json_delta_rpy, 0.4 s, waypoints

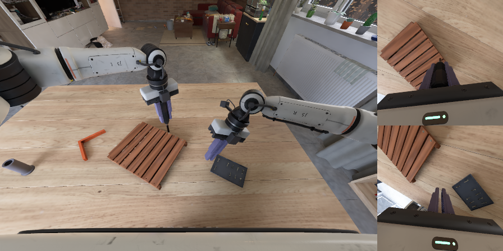R 375 -84 116, -21 37 -90, 12 -91 -40, 9. L 541 104 166, 0 0 -100, 57 -82 0, 29. Base. Head 0 50. Camera 147 0 580, 64 0 -77, 0 -100 0

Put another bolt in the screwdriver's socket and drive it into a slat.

{"right": {"position": {"x": 9.3, "y": -44.8, "z": -2.3}, "rotation": {"roll": -19.2, "pitch": -7.3, "yaw": -33.2}}, "left": {"position": {"x": -0.2, "y": -0.1, "z": 1.4}, "grip": 0.00}}
